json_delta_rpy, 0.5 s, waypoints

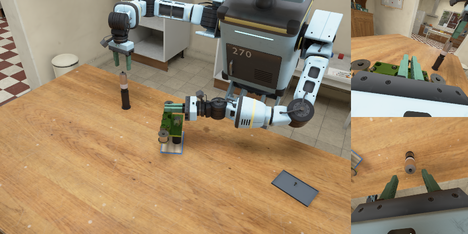R 443 -500 240, 0 -1 -100, 0 -100 1, 59. L 536 -190 177, 47 -88 -5, -88 -47 0, 8. Base. Camera 1327 321 861, -68 -40 -61, -53 85 3

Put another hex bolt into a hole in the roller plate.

{"right": {"position": {"x": 0.1, "y": 0.1, "z": 0.0}}, "left": {"position": {"x": -7.9, "y": -3.5, "z": -11.4}, "rotation": {"roll": 0.0, "pitch": 0.0, "yaw": 1.5}, "grip": 0.00}}
